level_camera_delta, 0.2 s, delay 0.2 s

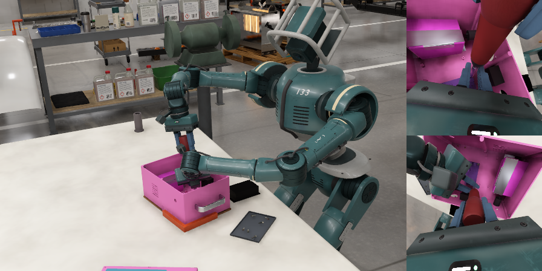R -87 645 1469, 14 98 -14, -85 19 48, 34. L -70 758 1449, -2 69 73, 98 -13 15, 16. Base. Camera 833, -2 38 93, 100 5 0

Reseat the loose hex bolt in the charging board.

R500500500500500500466 L498500501504530496500 B500500500
